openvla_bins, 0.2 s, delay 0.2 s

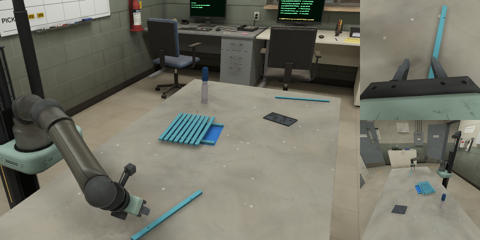R -128 270 981, 30 42 86, 90 19 -41, 50. Base. Camera 725, -2 -91 -42

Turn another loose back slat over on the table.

127 137 113 130 149 135 117 128 128 128
